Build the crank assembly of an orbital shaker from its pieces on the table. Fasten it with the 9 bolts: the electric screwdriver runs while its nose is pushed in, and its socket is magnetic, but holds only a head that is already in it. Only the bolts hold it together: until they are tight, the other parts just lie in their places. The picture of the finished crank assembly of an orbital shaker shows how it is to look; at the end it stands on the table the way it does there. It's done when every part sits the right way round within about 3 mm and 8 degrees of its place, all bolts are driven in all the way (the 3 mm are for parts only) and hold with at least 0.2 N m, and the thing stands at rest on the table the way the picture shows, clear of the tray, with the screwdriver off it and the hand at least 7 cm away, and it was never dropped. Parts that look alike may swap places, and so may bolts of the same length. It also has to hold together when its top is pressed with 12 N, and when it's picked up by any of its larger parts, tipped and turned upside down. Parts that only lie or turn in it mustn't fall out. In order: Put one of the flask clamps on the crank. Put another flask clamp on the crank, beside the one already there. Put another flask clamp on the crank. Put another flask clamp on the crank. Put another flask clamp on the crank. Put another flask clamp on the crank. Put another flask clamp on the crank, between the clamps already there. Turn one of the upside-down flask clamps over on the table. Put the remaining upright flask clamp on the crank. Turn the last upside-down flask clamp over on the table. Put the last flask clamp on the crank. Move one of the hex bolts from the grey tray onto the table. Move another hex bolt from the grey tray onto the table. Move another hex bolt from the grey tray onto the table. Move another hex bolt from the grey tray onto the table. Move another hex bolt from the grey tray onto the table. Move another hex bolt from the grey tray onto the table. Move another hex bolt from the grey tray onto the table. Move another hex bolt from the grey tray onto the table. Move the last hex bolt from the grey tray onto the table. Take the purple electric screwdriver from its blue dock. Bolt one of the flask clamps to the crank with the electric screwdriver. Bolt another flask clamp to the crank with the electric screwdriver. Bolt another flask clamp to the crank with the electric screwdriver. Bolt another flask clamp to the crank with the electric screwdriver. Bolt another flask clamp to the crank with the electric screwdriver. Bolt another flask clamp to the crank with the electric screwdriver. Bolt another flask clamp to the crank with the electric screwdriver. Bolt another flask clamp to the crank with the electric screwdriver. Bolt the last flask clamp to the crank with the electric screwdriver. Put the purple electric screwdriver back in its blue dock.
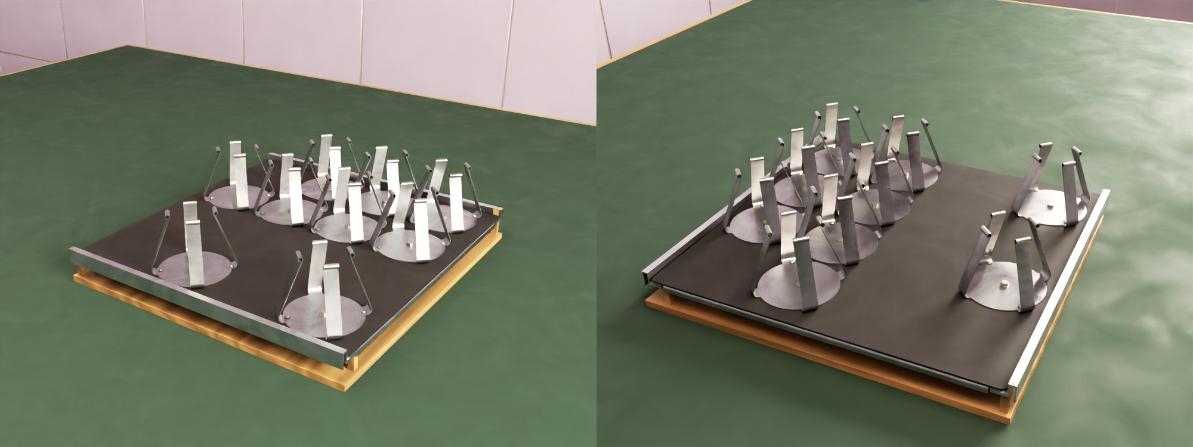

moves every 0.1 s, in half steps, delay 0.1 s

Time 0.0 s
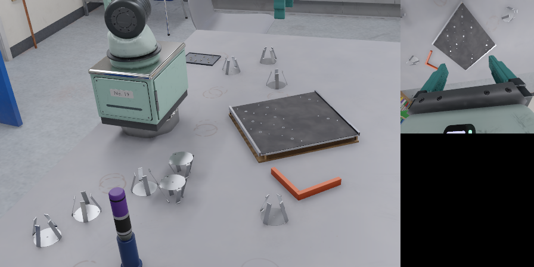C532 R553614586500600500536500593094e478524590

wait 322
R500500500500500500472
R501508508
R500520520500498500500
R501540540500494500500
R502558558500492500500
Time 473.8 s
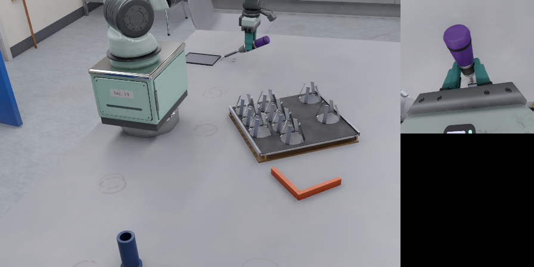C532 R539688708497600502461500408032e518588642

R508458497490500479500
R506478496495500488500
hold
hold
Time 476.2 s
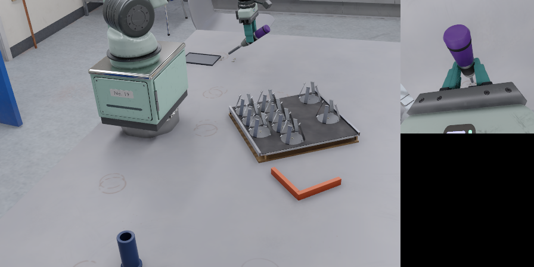C532 R541680706511599495460500408032e511577645

R509468429491522485500
R511468405489530483500
R510466391486532481500
R509466387484534481500
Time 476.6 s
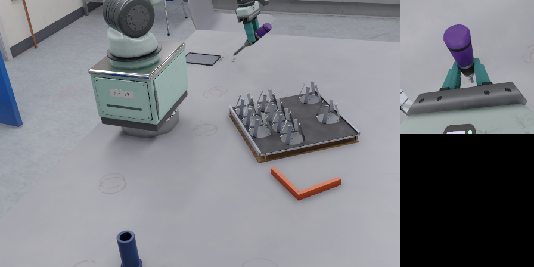C532 R543674691520597487445500417032e508566642

R507464385483534481500
R509464385483534483500
R511464383481534483500
R509464379481534483500
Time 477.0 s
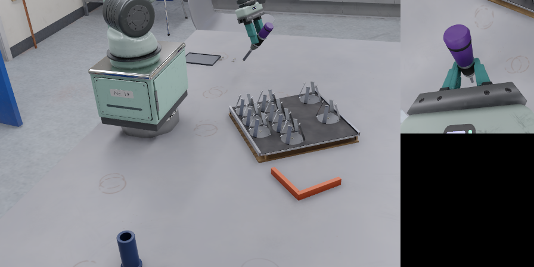C532 R545667668527592471427500432032e502555637

R505464381479534486500
R503464381477534488500
R503464379477536488500
R505462379477536490500
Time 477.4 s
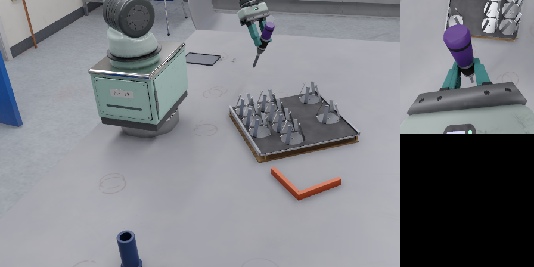C532 R546660644527583452413500451032e498548633

R503460381475534492500
R499460382475534492500
R499462386475534492500
R501462384476534496500
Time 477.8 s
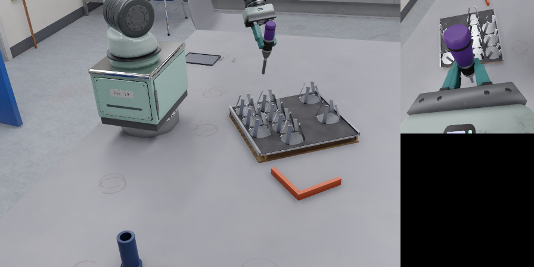C532 R547652616517571431403500477032e498545628

R503462385476534498500
R503466383474534498500
R500472392474532498500
R498484402478528500500
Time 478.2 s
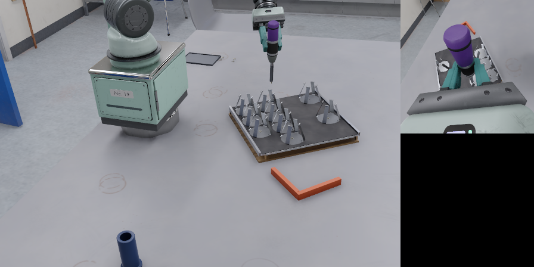C532 R547646596502559419400500498032e501545624

R500508424484522501500
R502534452488516501500
R500550476
R499554490
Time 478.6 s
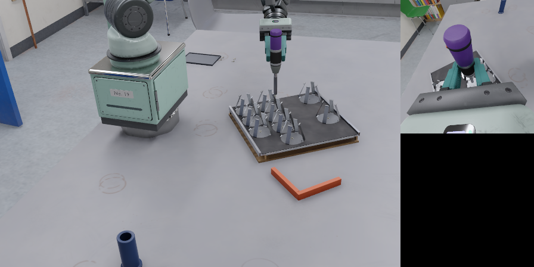C532 R547649581489550414401500513032e508551622

R500546498500500500500
R500532500
R500516502
hold
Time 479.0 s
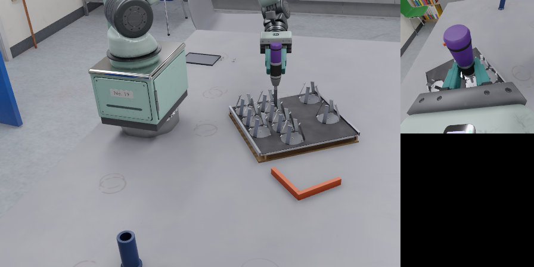C532 R547658581489550414401500513032e513558623

hold
hold
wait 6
R500508502
R500520504
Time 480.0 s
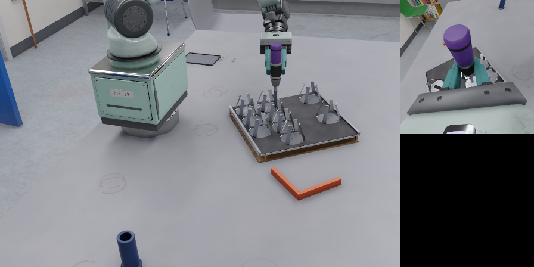C532 R547658581489550414401500513032e513559624

R500526506
R500524504
R500520504
R498516502
